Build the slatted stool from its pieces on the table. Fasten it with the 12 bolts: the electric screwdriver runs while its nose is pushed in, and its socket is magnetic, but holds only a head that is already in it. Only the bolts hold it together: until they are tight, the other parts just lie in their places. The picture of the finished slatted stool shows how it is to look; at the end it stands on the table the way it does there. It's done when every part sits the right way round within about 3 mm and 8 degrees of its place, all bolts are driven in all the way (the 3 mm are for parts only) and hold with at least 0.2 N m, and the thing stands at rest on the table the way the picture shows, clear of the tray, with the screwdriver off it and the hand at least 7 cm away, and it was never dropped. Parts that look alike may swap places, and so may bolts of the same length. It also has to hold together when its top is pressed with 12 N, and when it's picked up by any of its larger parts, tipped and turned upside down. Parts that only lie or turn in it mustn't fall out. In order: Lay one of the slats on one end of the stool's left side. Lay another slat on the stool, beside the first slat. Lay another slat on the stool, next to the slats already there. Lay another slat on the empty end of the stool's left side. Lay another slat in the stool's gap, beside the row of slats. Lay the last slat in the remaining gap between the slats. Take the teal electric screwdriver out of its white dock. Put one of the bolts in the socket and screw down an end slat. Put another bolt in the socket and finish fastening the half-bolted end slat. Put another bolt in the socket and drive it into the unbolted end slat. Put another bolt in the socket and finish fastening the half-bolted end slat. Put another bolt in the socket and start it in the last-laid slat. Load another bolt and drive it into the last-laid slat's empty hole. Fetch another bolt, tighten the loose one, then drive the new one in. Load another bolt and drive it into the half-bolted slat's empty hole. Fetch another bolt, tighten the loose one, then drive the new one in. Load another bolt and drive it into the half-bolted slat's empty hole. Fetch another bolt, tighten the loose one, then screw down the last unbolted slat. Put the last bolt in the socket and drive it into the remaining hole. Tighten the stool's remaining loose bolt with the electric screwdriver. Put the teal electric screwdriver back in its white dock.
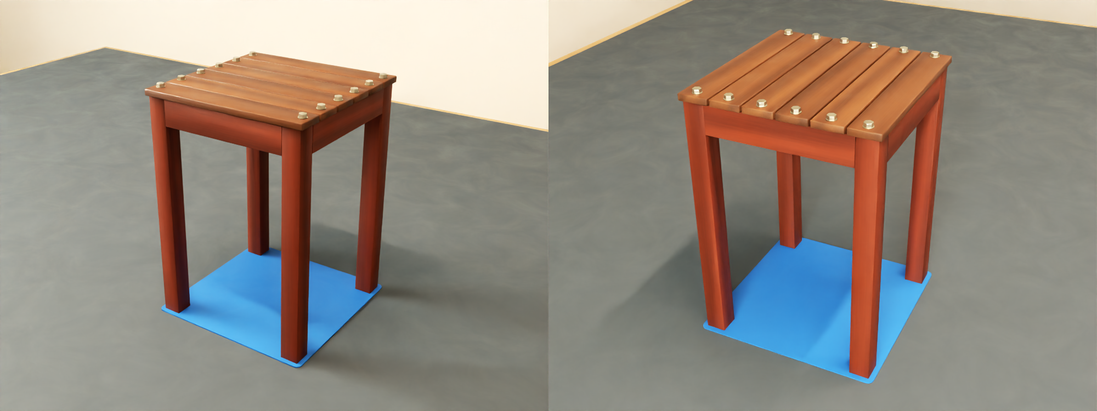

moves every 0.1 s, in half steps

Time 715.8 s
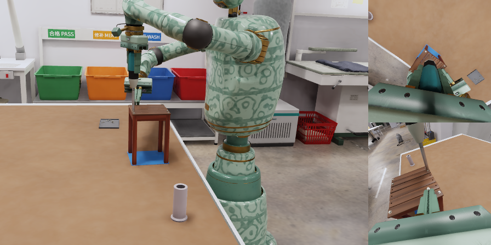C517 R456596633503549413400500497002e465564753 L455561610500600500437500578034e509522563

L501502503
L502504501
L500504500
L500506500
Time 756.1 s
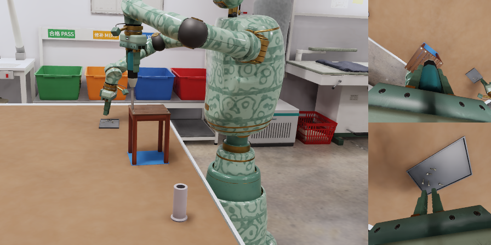C517 R406639739483599502486500401012e468548773 L454561615500600500437500578034e506522567

L502498501
hold
hold
hold
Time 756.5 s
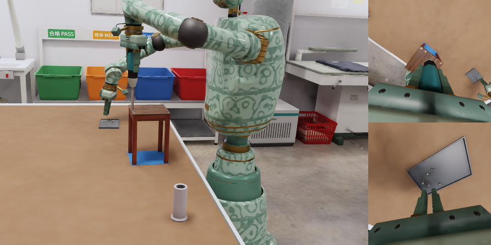C517 R406639739483599502486500401012e468548773 L454561616500600500437500578034e506522567

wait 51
L502500501
L500502500
L500506500
L500508500
L500508500
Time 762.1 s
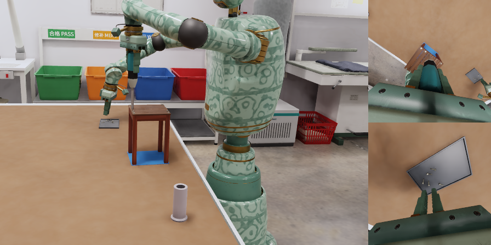C517 R406639739483599502486500401012e468548772 L454562616500600500437500578034e506522567

L500508500
hold
hold
hold
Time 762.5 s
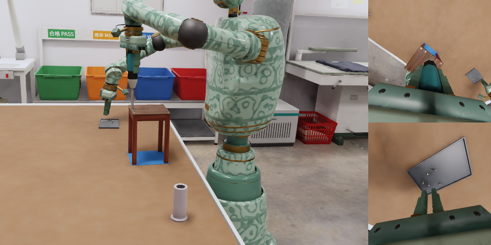C517 R406639739483599502486500401012e468548772 L454562616500600500437500578034e506522567

hold
hold
hold
hold
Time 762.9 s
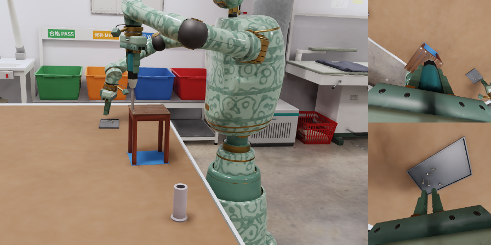C517 R406639739483599502486500401012e468548772 L454562616500600500437500578034e506522567

hold
hold
hold
hold
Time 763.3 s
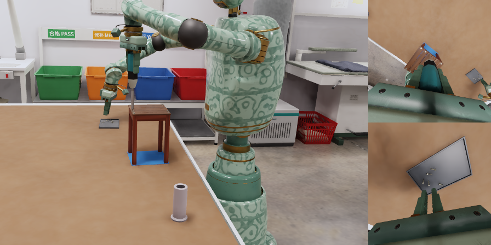C517 R406639739483599502486500401012e468548772 L454562616500600500437500578034e506522567

hold
hold
hold
hold
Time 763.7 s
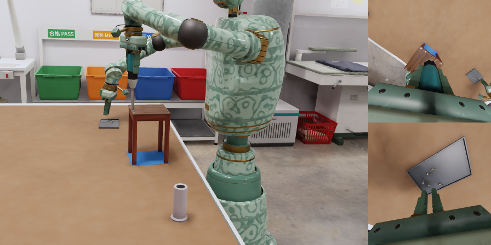C517 R406639739483599502486500401012e468548772 L454562616500600500437500578034e506522567

hold
hold
hold
hold
